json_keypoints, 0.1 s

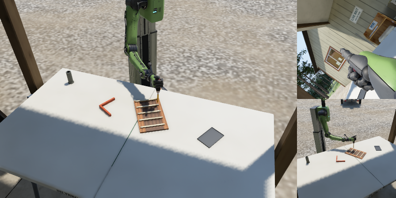R 656 -267 229, 79 59 13, 58 -80 12, 0, tips 67 95 80, 22 35 65, 5 31 59, -11 30 59. Base. Camera 1699 -1058 1197, -65 40 -65, 53 85 -1
{"arm": {"points": [560.8, -338.6, 213.9, 650.4, -259.3, 227.8, 662.0, -275.3, 230.2], "thumb": [66.6, 94.9, 79.7], "index": [22.1, 34.6, 64.7], "middle": [4.9, 31.4, 59.3], "ring": [-11.1, 30.0, 58.5]}, "base": [0.0, 0.0, 0.000]}

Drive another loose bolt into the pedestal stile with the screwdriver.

{"arm": {"points": [562.4, -338.4, 204.5, 652.8, -259.7, 216.6, 664.4, -275.9, 218.6], "thumb": [64.4, 96.0, 80.1], "index": [22.1, 36.8, 59.8], "middle": [4.9, 36.1, 56.6], "ring": [-11.3, 33.1, 53.8]}, "base": [0.0, 0.0, 0.001]}
